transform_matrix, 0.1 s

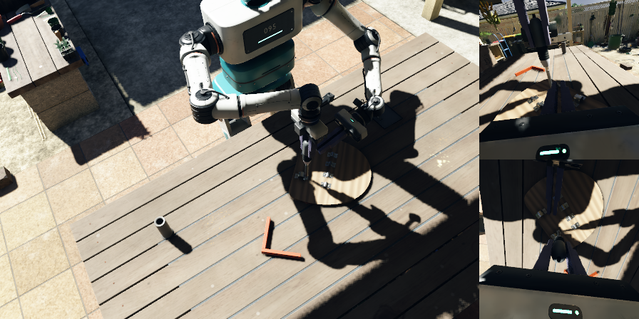R 485 -85 187, 0 0 -100, 100 -1 0, 31. L 450 -2 89, 0 -97 -25, -100 0 0, 8. Base. Camera 1113 -584 1287, -54 21 -81, 51 85 -12
right matrix: 0.011 1.000 -0.003 0.485 1.000 -0.011 0.004 -0.085 0.004 -0.003 -1.000 0.187; gripper: 0.031
left matrix: -0.002 -1.000 -0.002 0.450 -0.251 0.002 -0.968 -0.002 0.968 -0.002 -0.251 0.089; gripper: 0.008
base: 0.000 0.000 0.000

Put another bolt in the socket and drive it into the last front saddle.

right matrix: 0.013 1.000 -0.002 0.485 1.000 -0.013 0.002 -0.084 0.002 -0.002 -1.000 0.188; gripper: 0.022
left matrix: 0.000 -1.000 -0.003 0.449 -0.280 0.002 -0.960 0.006 0.960 0.001 -0.280 0.088; gripper: 0.009
